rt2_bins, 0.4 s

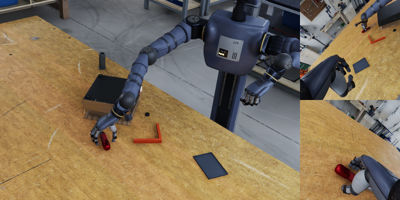R 757 -348 23, 3 3 -100, 70 -72 0, 61, tips 15 9 124, 21 85 125, 4 85 125, -13 86 122, -28 88 109. L 508 212 279, 0 0 -100, -79 61 0, 2, tips 18 -34 106, 18 -60 108, 7 -43 75, -10 -40 66, -21 -39 59. Base. Camera 1912 376 1152, -76 -34 -55, -44 89 6

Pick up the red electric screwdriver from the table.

0 128 128 126 128 128 128 96 128 130 128 128 126 128 128 126 128 128 126 128 128 126 128 128 128 128 128 128 128 249 128 128 128 128 128 128 128 128 128 128 128 128 128 128 128 128 128 128
